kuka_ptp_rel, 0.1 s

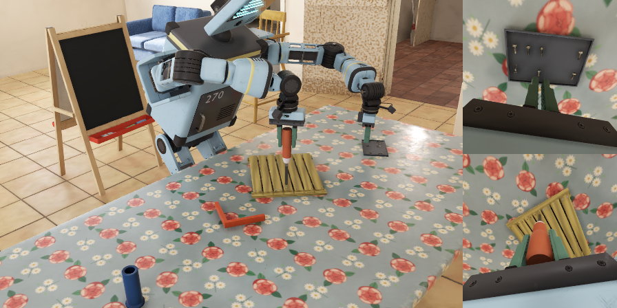R joints 141 25 -116 90 -68 75 118, 542 -125 190, -1 1 -100, -87 -50 0, 34. L joints 111 55 -99 83 -91 75 55, 553 387 37, -2 -2 -100, 45 -89 1, 7. Torso joints 388. Base. Camera 1414 -1212 810, -66 62 -43, 70 71 -4

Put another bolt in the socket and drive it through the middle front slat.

R: GRIP(0.0)
L: PTP_REL {A1 -0.38, A2 -0.02, A3 -0.05, A4 -0.21, A5 -0.12, A6 -0.39, A7 -0.14}
L: GRIP(8.5)
